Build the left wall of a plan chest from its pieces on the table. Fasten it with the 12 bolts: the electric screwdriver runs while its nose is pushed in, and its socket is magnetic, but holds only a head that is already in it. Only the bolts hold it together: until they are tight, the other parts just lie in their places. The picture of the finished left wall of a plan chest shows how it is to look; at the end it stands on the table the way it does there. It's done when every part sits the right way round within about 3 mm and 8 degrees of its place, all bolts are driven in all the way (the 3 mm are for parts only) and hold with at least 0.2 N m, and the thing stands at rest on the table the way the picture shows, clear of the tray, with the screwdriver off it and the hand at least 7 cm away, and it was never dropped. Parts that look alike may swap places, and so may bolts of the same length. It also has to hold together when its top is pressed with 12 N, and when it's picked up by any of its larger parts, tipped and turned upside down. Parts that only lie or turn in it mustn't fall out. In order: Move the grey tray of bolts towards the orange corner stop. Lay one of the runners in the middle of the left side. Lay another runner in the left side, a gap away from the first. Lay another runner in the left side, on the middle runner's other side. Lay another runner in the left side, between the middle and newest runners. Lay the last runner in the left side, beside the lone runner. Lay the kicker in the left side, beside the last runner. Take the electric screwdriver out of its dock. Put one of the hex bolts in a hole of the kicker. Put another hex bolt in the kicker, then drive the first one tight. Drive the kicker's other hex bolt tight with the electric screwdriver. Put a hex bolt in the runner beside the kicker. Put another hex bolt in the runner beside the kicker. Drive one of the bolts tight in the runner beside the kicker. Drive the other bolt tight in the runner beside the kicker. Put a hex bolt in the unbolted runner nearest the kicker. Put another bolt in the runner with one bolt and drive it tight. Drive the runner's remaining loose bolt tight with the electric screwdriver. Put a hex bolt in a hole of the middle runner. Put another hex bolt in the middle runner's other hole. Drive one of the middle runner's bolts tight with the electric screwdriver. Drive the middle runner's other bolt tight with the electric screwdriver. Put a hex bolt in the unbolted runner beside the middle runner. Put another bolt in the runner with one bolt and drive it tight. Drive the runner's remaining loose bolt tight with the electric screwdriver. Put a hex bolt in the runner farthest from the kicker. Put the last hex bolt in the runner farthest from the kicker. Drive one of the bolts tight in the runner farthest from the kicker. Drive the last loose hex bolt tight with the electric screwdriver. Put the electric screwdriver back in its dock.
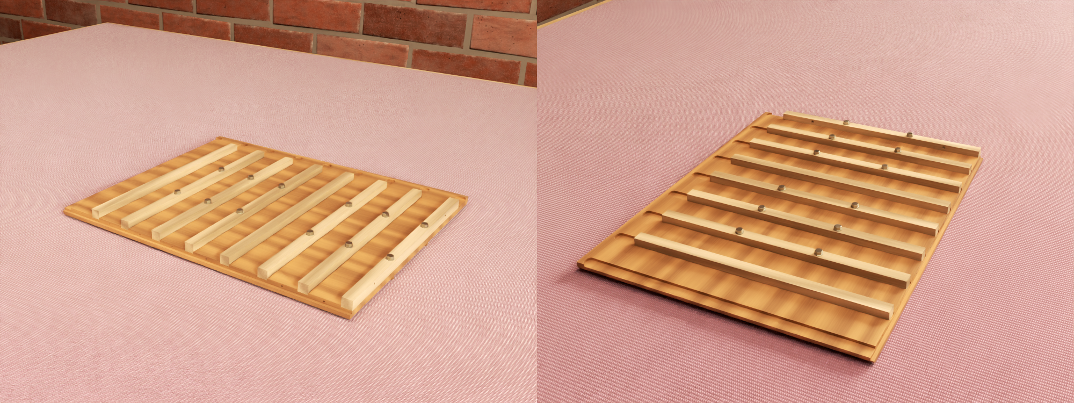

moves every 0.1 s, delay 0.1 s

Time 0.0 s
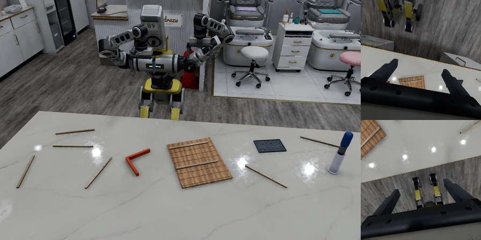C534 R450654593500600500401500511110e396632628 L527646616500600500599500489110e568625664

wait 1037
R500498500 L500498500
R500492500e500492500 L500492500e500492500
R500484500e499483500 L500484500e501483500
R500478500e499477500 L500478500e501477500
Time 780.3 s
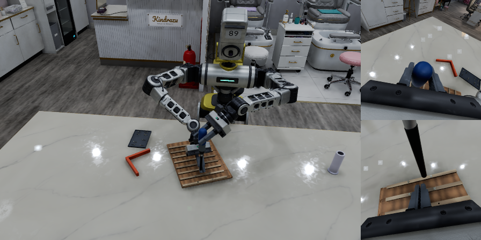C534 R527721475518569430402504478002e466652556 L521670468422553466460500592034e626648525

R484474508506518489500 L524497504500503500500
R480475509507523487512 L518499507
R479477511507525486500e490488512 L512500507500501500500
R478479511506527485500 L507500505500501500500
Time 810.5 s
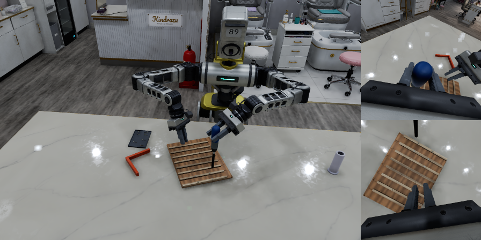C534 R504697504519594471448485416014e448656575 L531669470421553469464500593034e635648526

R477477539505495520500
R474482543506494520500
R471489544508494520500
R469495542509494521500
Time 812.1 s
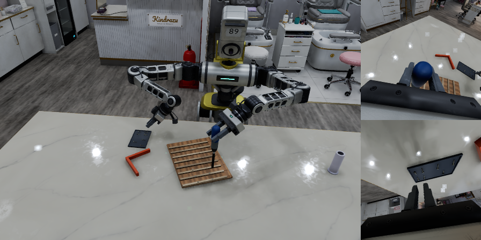C534 R454720559432573506489498401014e438663600 L531669470421553469464500593034e636648526

R492518505502500503500
R497513502
R500508500
R500504500
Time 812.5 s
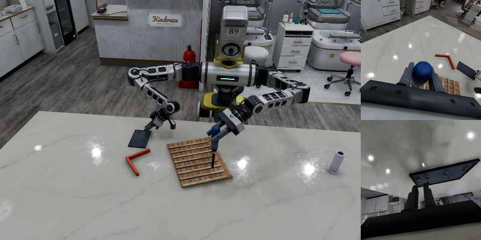C534 R452726560430571508489500401014e439664600 L531669470421553469464500593034e636648526

R500501500
hold
hold
hold
R500500500
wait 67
R500501501500502500500
R501501501500504500500
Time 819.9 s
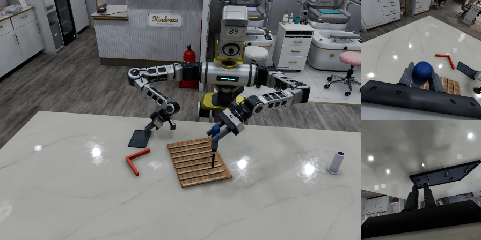C534 R452727560430571508488500401014e439665600 L531669470421553469464500593034e635648526

R501501501500504500500
R500501502500504500500
R500502501
R500504499500501500500
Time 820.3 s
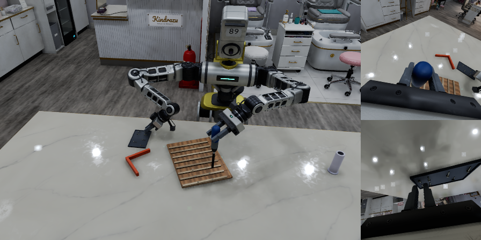C534 R452727560430571512483500402014e439665598 L531669470421553469464500593034e635648526

R500505499
R500505500
R500503498
R500501497500500500495
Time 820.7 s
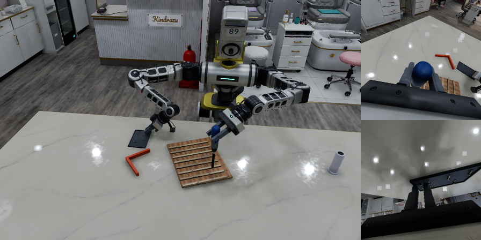C534 R452729560430571513482500402015e439665597 L531669470421553469464500593034e635648526

R500501497500500500500
hold
hold
hold
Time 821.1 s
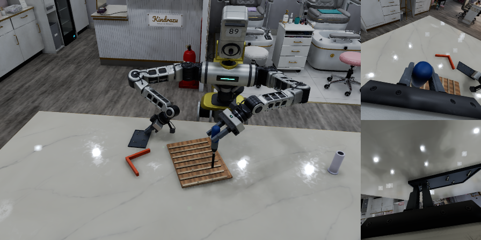C534 R452729559430571513482500402008e439666596 L531669470421553469464500593034e636648526

R500501500
R500503500
hold
R500502501500500500492
hold
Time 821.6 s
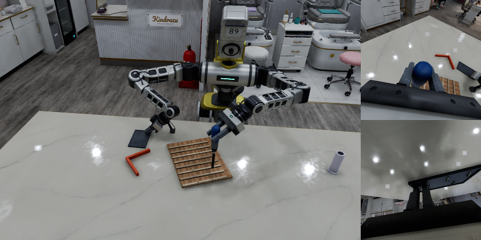C534 R452730559430570513482500402006e439666596 L531669470421553469464500593034e635648526

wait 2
R500501500
R500499501
R500497501e499495501
R500490500500499500500
R501485499501498499500
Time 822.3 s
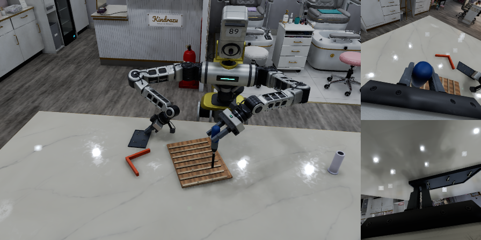C534 R452729559430571512482500402006e439664597 L531669470421553469464500593034e635648526

R503483497504494498500
R505483493507490497500
R508485489510485496500
R510489487512480495500
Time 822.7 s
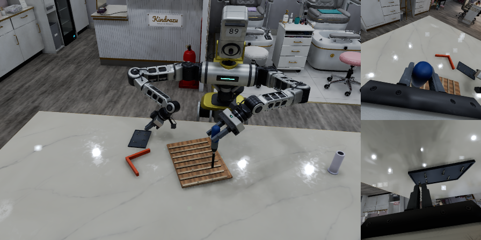C534 R454722557432572510494508400006e439662597 L531669470421553469464500593034e635648526

R512494485514477494500
R515497482515475493500
R515499480515473494500
R514500480515472494500e504493487
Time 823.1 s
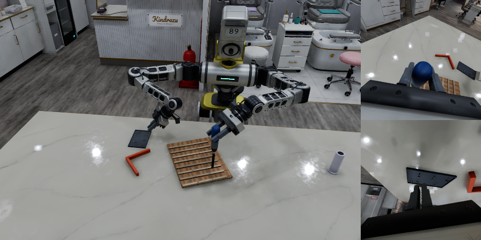C534 R460719550436577502531528409006e440660592 L531669470421553469464500593034e635648526

R514499481515472495500 Le500502500
R515499482514472495500e504493489
R514499482513472496500
R514498481512472497500
